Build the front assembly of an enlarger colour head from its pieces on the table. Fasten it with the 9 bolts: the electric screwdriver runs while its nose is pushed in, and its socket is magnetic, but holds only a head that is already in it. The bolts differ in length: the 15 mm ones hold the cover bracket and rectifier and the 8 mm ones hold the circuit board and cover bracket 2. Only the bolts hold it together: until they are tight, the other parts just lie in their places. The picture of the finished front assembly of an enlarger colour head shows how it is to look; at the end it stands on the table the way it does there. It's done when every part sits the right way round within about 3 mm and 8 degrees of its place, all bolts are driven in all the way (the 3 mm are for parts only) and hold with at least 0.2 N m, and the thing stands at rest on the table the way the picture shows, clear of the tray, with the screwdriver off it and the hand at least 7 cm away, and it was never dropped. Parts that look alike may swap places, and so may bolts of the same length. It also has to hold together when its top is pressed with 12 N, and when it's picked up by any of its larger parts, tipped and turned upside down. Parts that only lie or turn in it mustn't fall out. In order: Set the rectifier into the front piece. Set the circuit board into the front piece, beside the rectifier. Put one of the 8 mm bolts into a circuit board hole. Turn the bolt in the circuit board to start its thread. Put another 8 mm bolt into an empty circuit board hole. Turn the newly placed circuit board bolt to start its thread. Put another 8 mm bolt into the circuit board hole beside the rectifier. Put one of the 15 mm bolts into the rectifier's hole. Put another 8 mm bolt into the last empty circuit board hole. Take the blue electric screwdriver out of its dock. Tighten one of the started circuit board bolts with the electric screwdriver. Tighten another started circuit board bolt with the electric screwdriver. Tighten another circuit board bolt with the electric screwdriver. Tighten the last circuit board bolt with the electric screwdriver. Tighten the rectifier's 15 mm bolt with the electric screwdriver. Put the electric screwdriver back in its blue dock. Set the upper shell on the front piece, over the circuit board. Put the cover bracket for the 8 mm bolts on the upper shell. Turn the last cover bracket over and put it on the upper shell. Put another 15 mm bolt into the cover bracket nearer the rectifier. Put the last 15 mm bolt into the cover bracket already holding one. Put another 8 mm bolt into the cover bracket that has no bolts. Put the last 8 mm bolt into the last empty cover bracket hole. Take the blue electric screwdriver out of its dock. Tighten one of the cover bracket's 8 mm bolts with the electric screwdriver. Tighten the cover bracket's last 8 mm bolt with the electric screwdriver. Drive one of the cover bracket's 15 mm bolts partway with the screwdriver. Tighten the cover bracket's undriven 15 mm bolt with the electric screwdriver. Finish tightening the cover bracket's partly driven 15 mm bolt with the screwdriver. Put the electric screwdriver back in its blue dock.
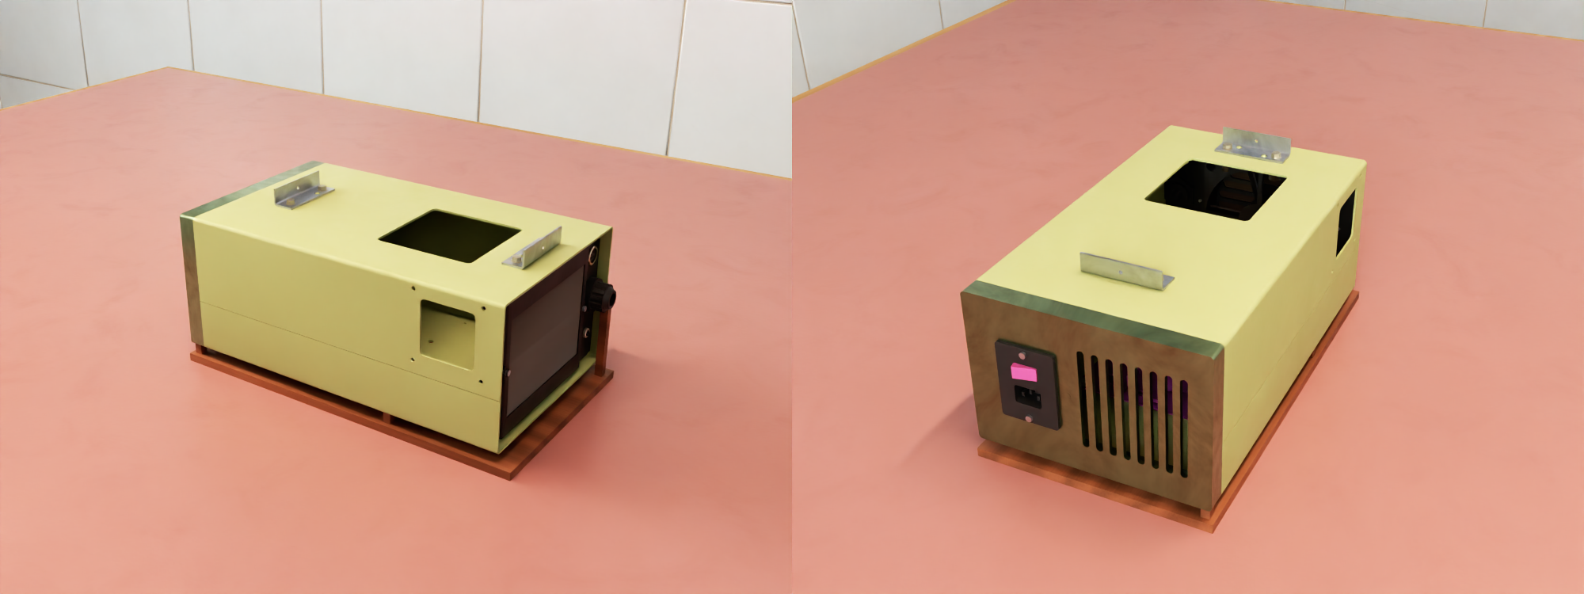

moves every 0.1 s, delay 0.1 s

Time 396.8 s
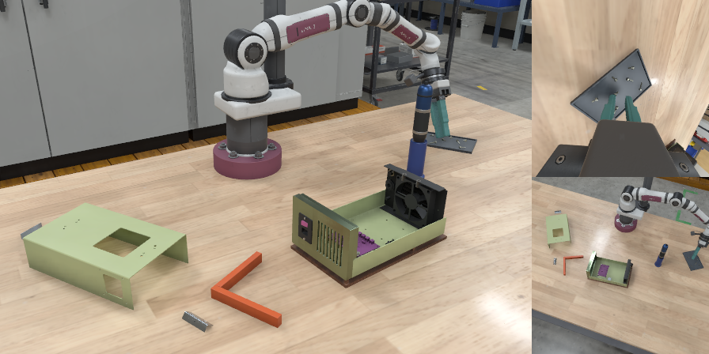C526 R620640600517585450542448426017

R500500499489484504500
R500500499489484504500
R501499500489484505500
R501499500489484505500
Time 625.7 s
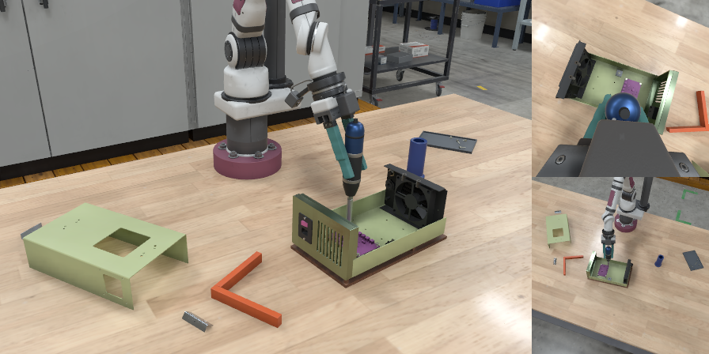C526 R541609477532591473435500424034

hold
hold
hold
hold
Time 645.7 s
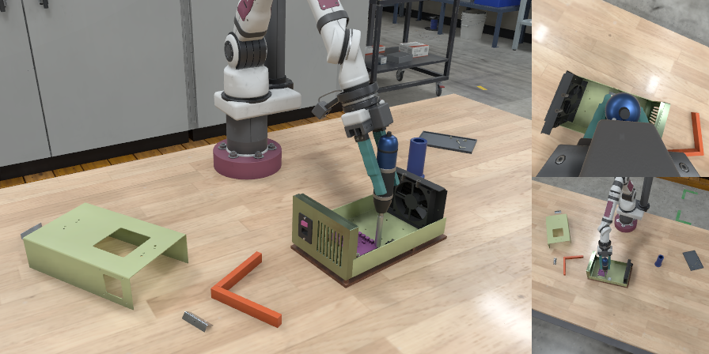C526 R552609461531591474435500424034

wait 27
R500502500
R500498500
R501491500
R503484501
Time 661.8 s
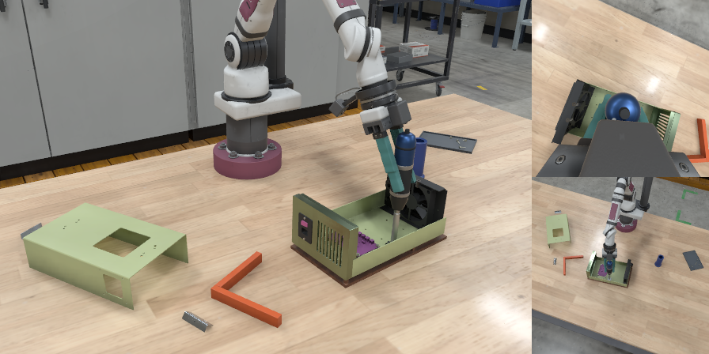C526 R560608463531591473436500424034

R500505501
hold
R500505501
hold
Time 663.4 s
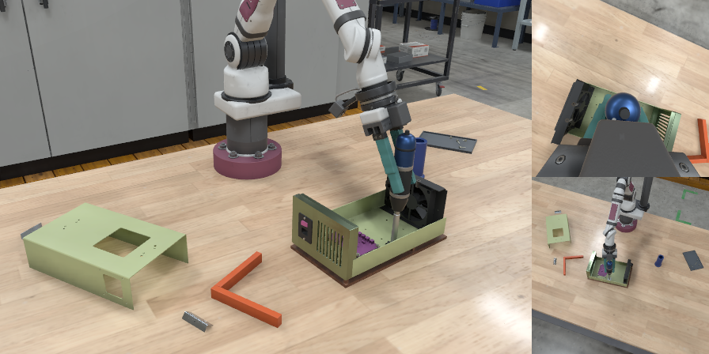C526 R560609463531591473436500423034

hold
hold
R500506500
hold
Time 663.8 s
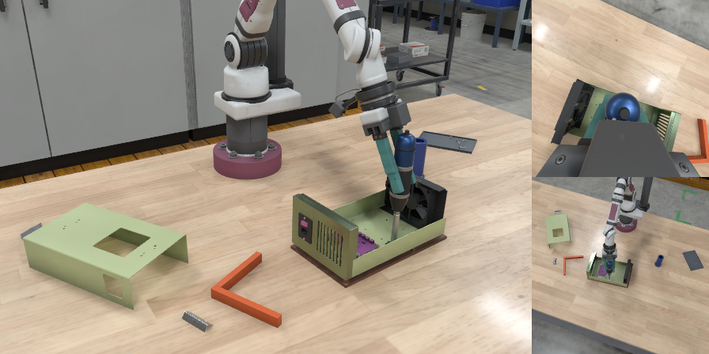C526 R560609463531591474436500423034

hold
R500505501
hold
hold
R500506501
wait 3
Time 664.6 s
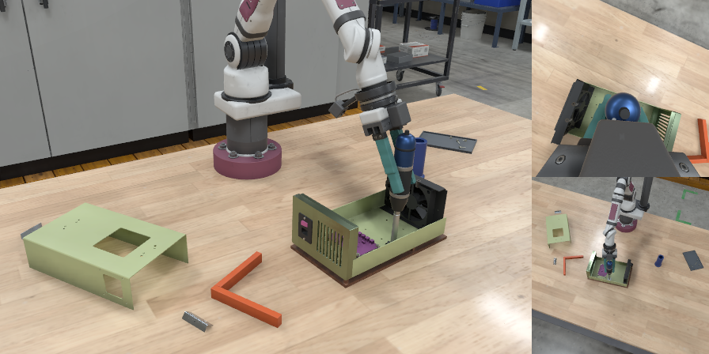C526 R560609463531591473436500424034

hold
hold
hold
hold
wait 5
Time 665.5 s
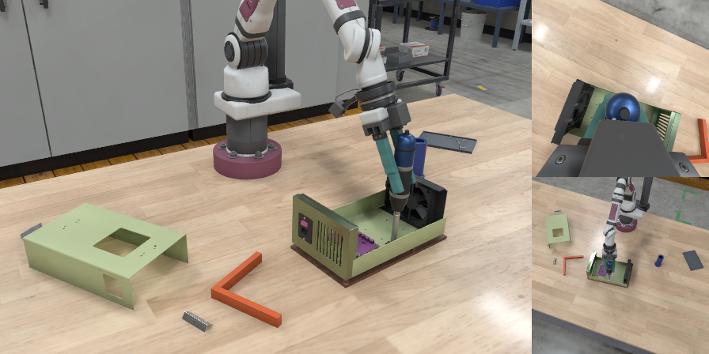C526 R560609463531591473436500424034

hold
hold
hold
hold
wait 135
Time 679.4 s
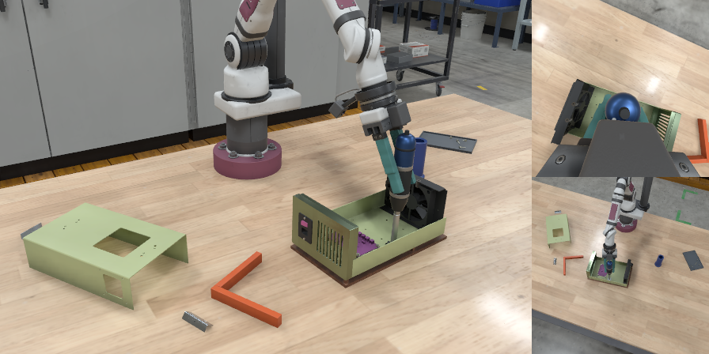C526 R560609463531591473436500424034

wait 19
R500504501
R500499501
R501492501
R503484501500499500500
R508473500499497499500
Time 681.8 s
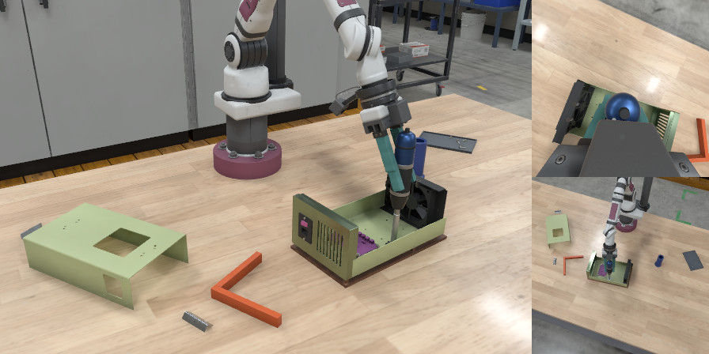C526 R560607463530592473436499424034

R517465499497493497500
R526465499496489497500
R535468499494486497500
R540474500493484497500
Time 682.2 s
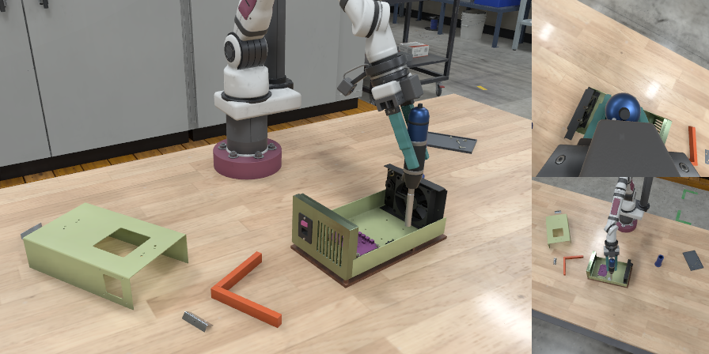C526 R568594463536590474445498417034

R541481505494482497500
R541487511495481497500
R539490518496481497500
R536489525497481498500
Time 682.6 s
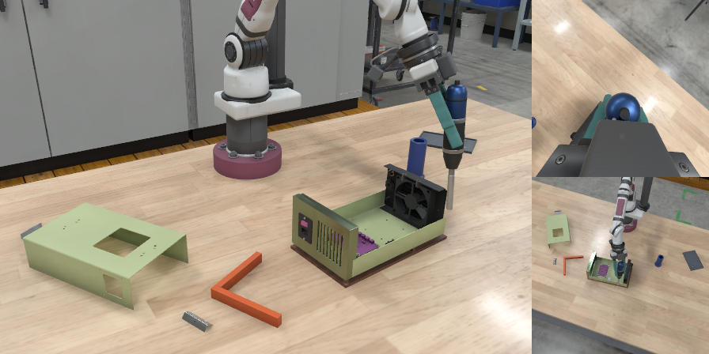C526 R585587465545586477467492406034

R530489532498481499500
R524490537498481500500
R516493541499481500500
R508495544501481502500
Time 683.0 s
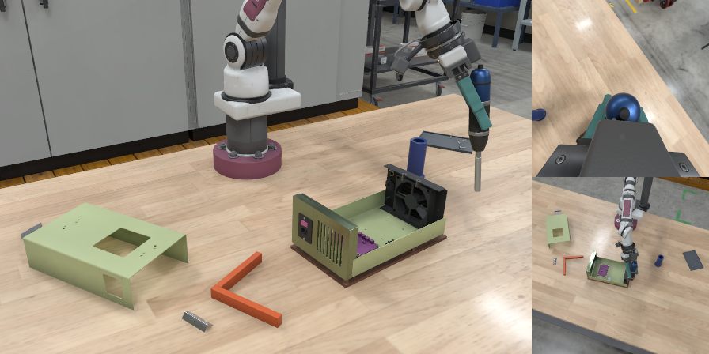C526 R597583479551585487493489401034

R500497546502481503500
R495498546501481504500
R493499547501481504500
R494500547502481504500
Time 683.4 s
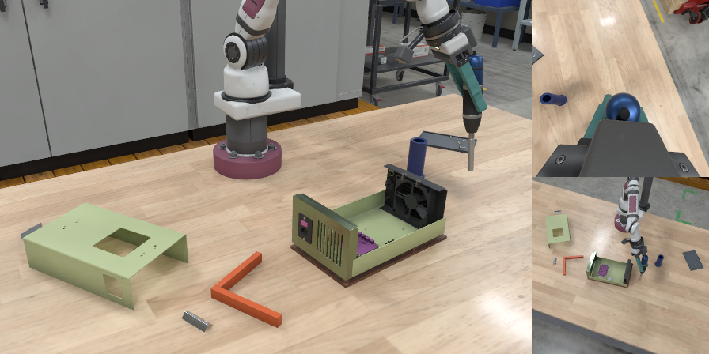C526 R597582497549587500519490402034

R496500547502480504500
R497500546502480504500
R496498545502481503500
R495499545502481503500
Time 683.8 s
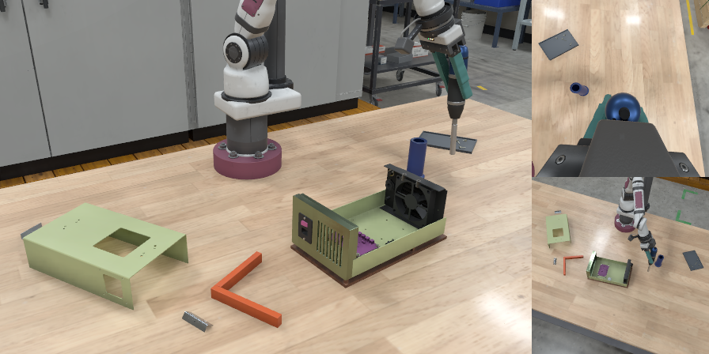C526 R595582516542590514545493411034

R494499546502481503500
R493499546502481503500
R493499546502481503500
R493500544502481503500
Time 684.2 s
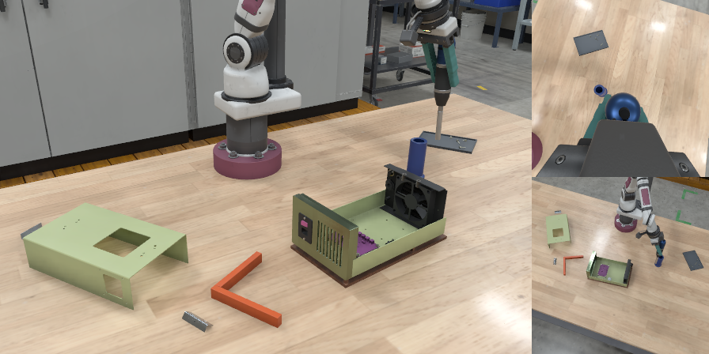C526 R593582535533591526567497426034

R494505537501484502500
R495511528501487502500
R496514516
R498513506501497501500
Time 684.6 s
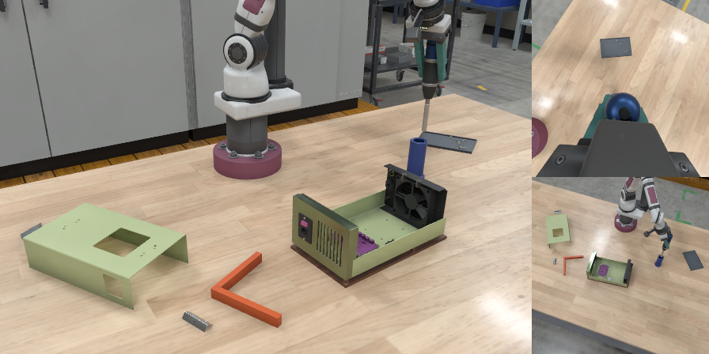C526 R591585549524591533581500441034

R499507501
hold
hold
hold
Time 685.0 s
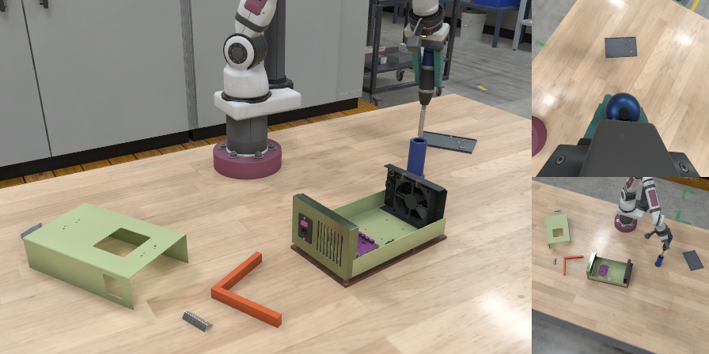C526 R590587550523591534582500442034

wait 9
R500502500
R500507500
R500513500
R500521500
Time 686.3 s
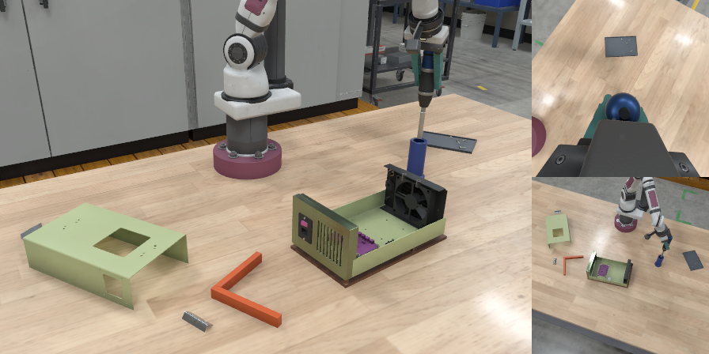C526 R590591550523591534582501442034

R500527500
R500531500
R499530500
R499527500
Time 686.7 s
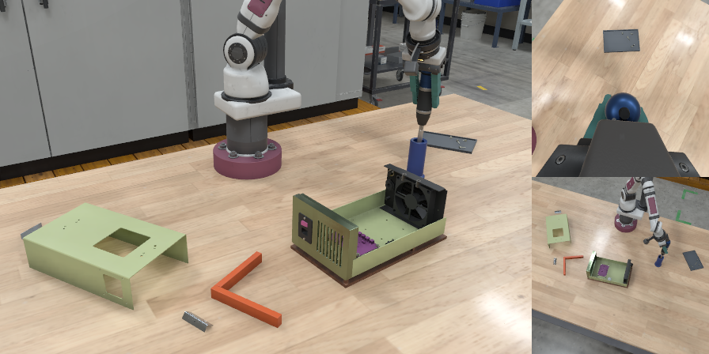C526 R590603550523591534582501442034

R499523499
R500516499
R500510500
R500508500
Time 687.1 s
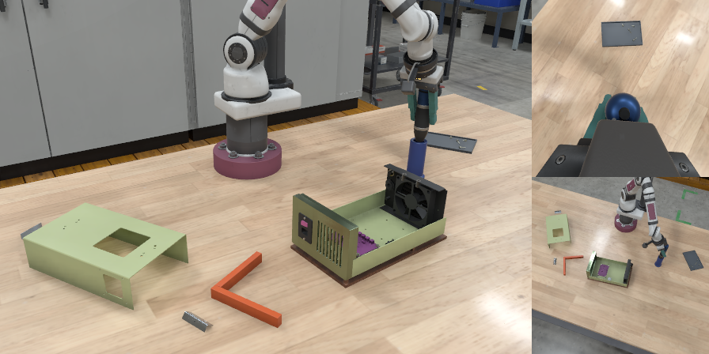C526 R590611550523591534582501442034

R500506500
hold
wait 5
R501501500500500499521
hold
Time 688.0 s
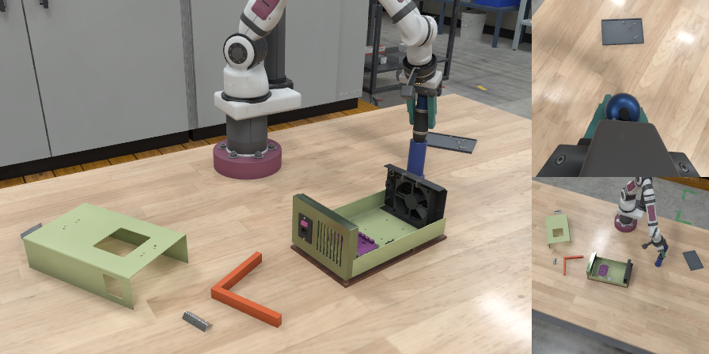C526 R590612550523591534582501442034

hold
hold
hold
hold
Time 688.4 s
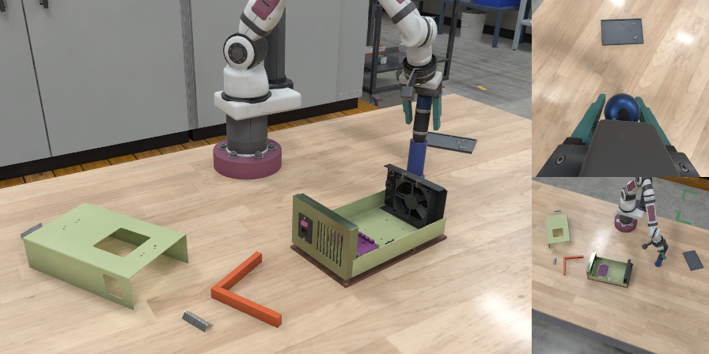C526 R590612550524591534582500442055

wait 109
R500499499
R498495497
R497488495
R494477492
R490467487500500500504
